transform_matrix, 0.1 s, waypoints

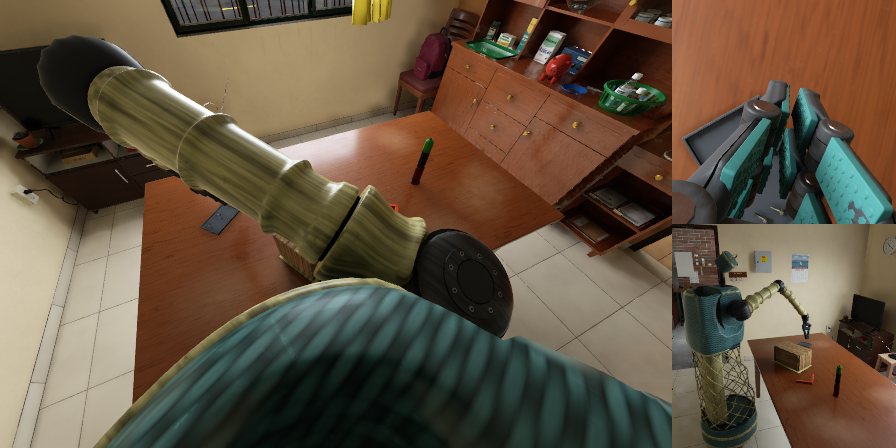R 850 -255 112, -18 -33 -93, -87 48 0, 6. Base. Head -50 54. Camera 98 -57 817, 38 -45 -81, -76 -65 0
matrix: -0.450 -0.875 -0.179 0.850 -0.811 0.485 -0.328 -0.255 0.374 -0.002 -0.927 0.112; gripper: 0.006
base: 0.000 0.000 0.000
head: -0.865 0.943

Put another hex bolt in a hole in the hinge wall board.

matrix: -0.208 -0.976 -0.060 0.826 -0.935 0.216 -0.281 -0.256 0.287 -0.002 -0.958 0.147
head: -0.853 0.940
